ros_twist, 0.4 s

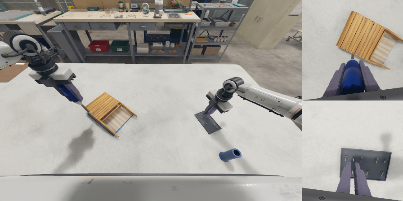R 480 -358 36, -2 5 -100, -95 -32 0, 9. L 463 378 220, 1 0 -100, -1 -100 0, 37. Base. Head 0 52. Camera 145 0 610, 62 0 -79, 0 -100 0

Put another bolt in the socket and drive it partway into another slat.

right_twist: {linear: {x: 0.000, y: 0.000, z: 0.000}, angular: {x: 0.00, y: 0.00, z: 0.00}}
right_gripper: {position: 0.010}
left_twist: {linear: {x: 0.005, y: 0.000, z: -0.004}, angular: {x: 0.00, y: 0.00, z: 0.00}}
left_gripper: {position: 0.000}
cmd_vel: {linear: {x: 0.000, y: 0.000}, angular: {z: 0.000}}
head: {pan: 0.00, tilt: 0.00}
